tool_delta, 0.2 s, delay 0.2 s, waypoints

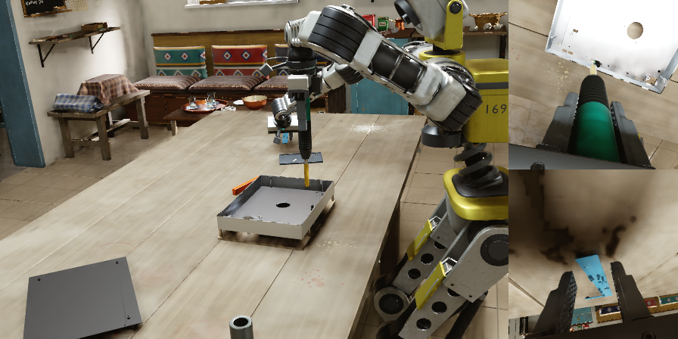R 69 622 2027, 6 71 70, -100 0 8, 36. L 92 363 1286, 0 100 0, 26 0 97, 31. Base. Camera 647, -3 34 94, 100 7 0

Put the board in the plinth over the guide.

R500499512499500499500 L500499500499499500469 B500500500
